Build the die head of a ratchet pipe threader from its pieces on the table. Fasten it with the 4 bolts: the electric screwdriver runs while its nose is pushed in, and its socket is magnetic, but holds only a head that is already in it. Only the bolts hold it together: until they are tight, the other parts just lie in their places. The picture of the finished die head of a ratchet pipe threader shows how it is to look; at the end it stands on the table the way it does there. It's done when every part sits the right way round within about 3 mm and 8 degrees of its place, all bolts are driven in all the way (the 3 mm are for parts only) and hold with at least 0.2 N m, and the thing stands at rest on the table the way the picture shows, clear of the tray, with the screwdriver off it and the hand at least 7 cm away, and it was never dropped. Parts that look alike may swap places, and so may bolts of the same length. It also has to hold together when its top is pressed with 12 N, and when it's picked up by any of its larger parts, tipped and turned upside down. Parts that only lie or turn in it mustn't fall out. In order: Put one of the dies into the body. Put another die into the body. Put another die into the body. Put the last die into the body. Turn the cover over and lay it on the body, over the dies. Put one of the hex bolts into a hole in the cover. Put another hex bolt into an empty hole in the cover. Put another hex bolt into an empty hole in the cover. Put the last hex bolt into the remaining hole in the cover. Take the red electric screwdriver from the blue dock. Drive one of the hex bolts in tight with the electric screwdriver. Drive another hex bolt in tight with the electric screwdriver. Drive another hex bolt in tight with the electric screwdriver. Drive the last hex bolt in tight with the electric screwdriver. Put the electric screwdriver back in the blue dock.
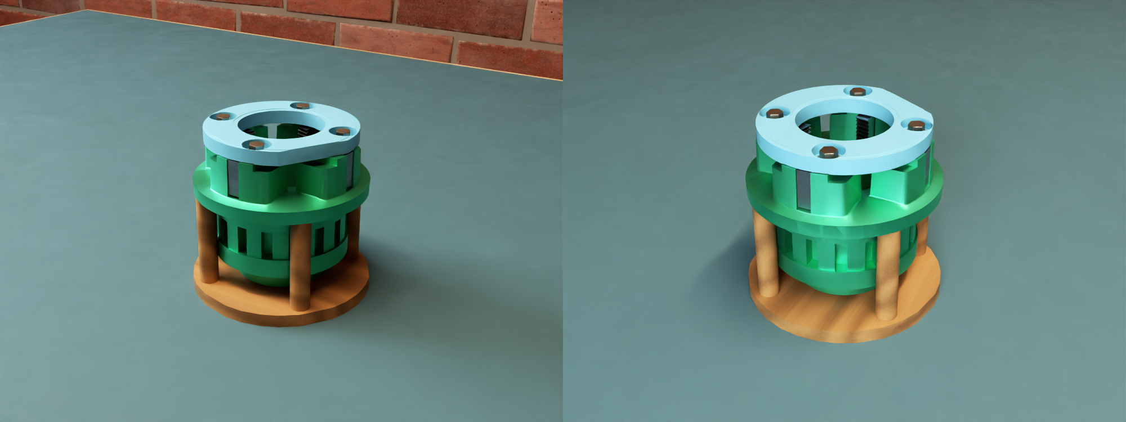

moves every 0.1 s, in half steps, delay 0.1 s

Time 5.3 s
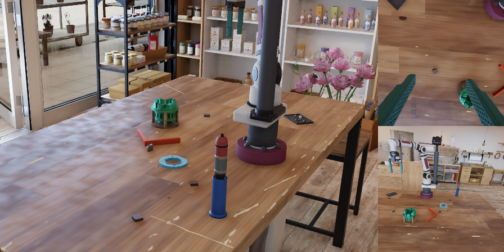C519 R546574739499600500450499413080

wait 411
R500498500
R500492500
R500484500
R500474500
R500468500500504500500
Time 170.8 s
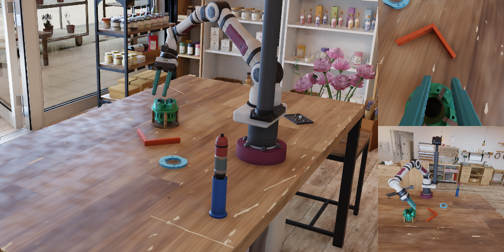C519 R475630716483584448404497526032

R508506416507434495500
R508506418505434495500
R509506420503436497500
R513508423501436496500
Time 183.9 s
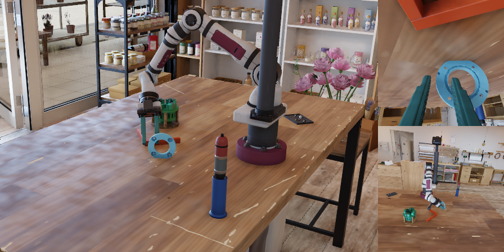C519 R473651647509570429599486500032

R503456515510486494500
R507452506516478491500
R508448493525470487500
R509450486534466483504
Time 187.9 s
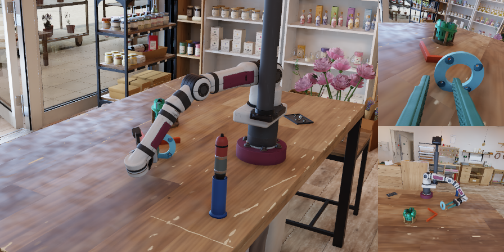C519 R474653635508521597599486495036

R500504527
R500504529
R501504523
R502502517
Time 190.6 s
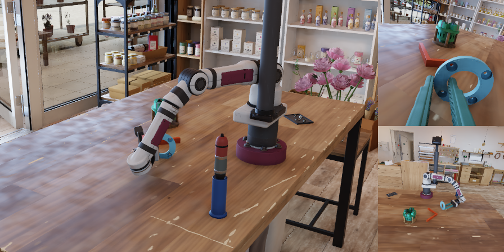C519 R474654643506520598599486497022

R500484502
R500474502
R497464503502498498500
R496454509503492497500
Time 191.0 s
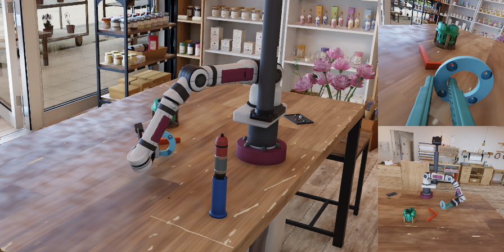C519 R474651643506521598599486497022

R491446514505482495500
R485440521508470493500
R480438528506460489500
R477444540499452487500
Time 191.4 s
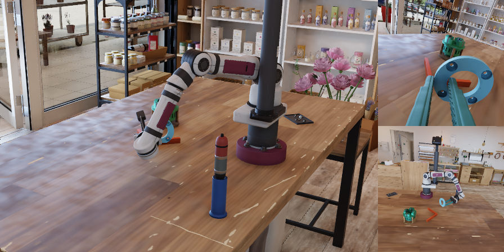C519 R472640647493518598598483511022

R477452548488450487500
R478462555475454491500
R482470555462460494500
R494474556451470500500
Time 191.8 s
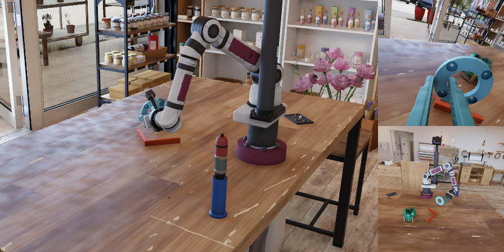C519 R467630657459528587586480547022

R502474556444482504500
R503474554441490510500
R498472555438498513500
R496474554440504514500
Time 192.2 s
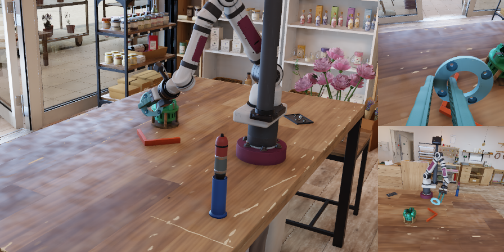C519 R465625669444557560576506564022

R494478556440506512500
R493480560443506508500
R499482563448508503500
R503488554460506497500
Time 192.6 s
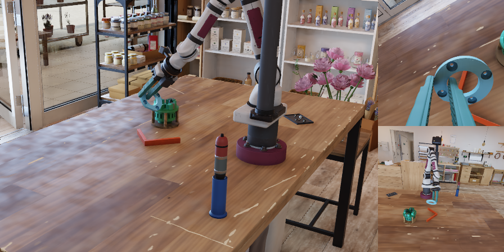C519 R464620681440574531576541551022

R499492541470502496500
R497496534475502495500
R499500543472500490500
R506506559466496478500
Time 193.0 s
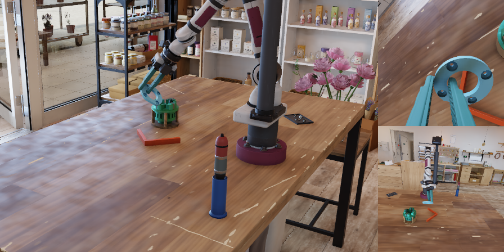C519 R463618690442581512578550536022

R510510570468492469500
R515514573474488458500
R519520574482486451500
R525528575491484445500
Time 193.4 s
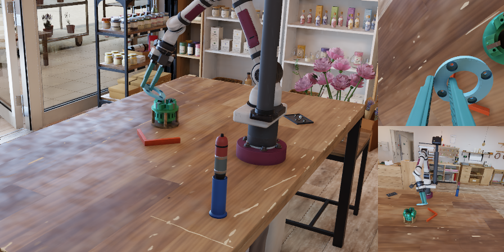C519 R465620704462592488587540530022

R526534571501482447500
R525536565508484453500
R517534553512488462500
R510532539510492472500
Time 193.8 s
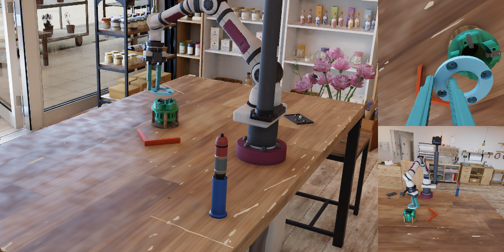C519 R471626719502599483592505540022

R504526521508496483500
R501516506
R498508498
R498502498500498500500
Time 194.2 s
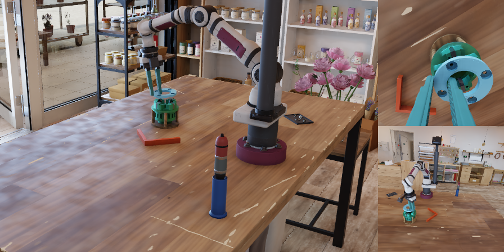C519 R473632725516598489590490542022

hold
hold
R500498498498500500500
hold
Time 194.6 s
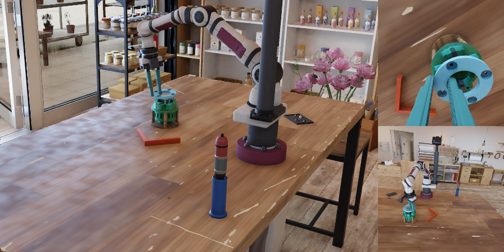C519 R473632725516598489590490543022

hold
R498500500
hold
hold
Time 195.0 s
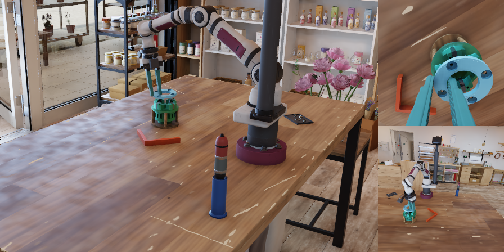C519 R473632725516598488590491543022

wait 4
R502500500500498498500
R504504499
R504508499
R502510500500500498500
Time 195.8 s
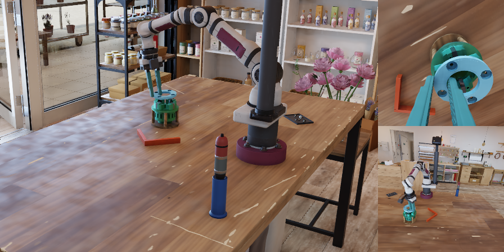C519 R473633725517598488589490544022

R502512500
R502512500
R502508500
R500504500
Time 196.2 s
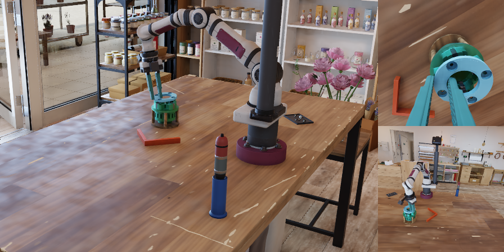C519 R473636725517598488589489544022

R500504500
R502504500
R502502500
R500500500
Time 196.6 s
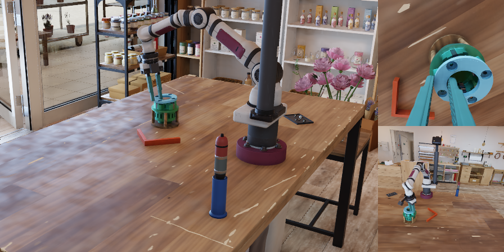C519 R473637725517598488589490544022

hold
R500500498
R502500498
R504500499
hold
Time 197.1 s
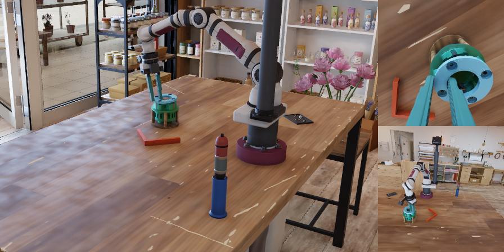C519 R473637725517598489589490544022

R504502501
R503502503
R502502502
hold
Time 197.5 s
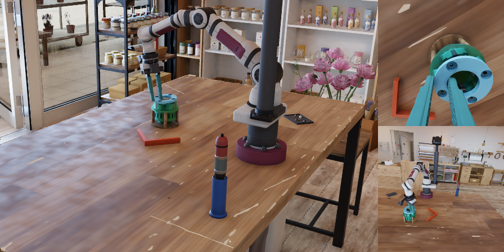C519 R473637725517598488589490544022

R502504500
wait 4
R502504498
hold
hold
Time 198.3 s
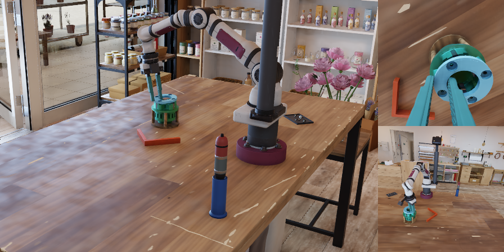C519 R473637725517598488589490544022

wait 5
R502504498498500500500
R504502499498500502500
R504502501497500503500
R504504501495498503500
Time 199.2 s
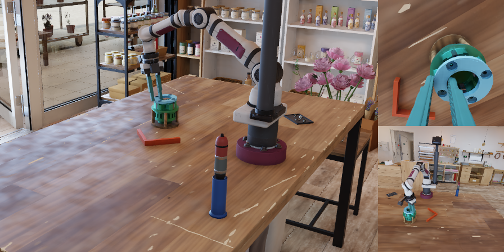C519 R473637725515598487590492544022

R504504501496498501500
R504502501498498502500
R504504501498498502500
R504504499498498502500
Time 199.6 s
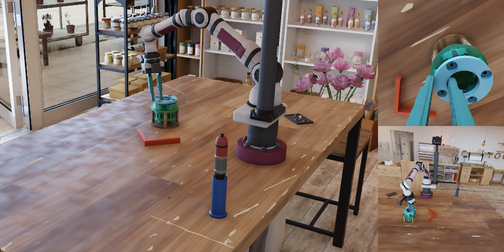C519 R473637725512598484589496544022

hold
R506504499500500500500
R506502501498502500500
R506502501498504500500
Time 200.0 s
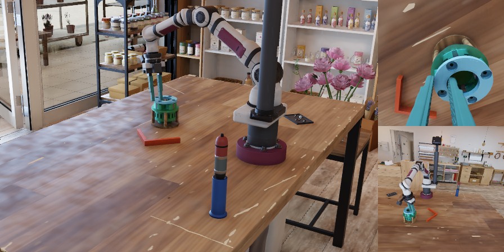C519 R474638725510598483589499545022

hold
R506502501500500500500
R506502501498498500500
R506502501498496500500
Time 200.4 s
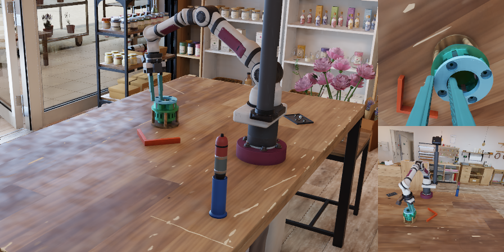C519 R474638725509598482590500543022

hold
hold
hold
R504502501500500500500
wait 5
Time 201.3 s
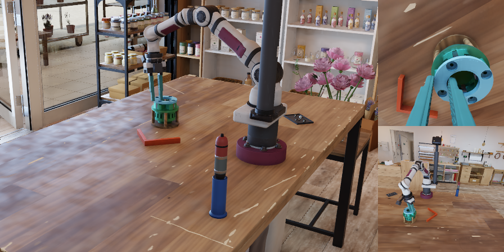C519 R474638725508598481590501544022

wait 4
R504504501500500500514
R504504501500500500508
hold
R502502500
hold
hold
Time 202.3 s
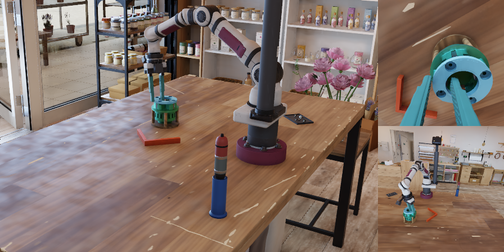C519 R474638725508598481590501544030

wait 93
R500496500
R500492498
R500482498
R502472498
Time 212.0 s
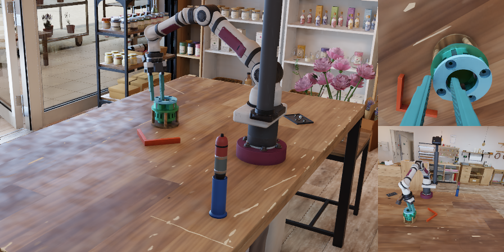C519 R474637725508598481590501544030

R506464501498502502500
R512462503492506507500
R519468506489514514500
R528478512486520519500
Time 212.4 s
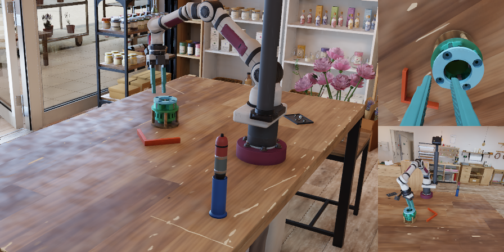C519 R476629725504598478591506541030

R537484520482528527500
R545490530480538535500
R553492538484544537500
R557492539490548537500
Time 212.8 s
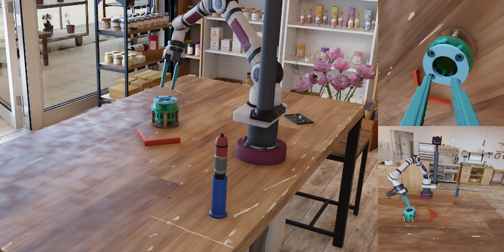C519 R484626731476592469594530516030

R561494540495552534503
R565496541498556530500
R570498544503558525500
R576502545508558518495
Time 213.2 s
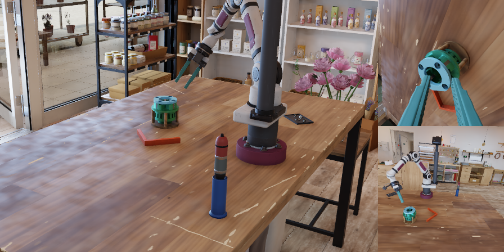C519 R498625740443581482582553479033

R582506546514558511494
R588508548517560506500
R597510545517558498500
R606510541517556489500
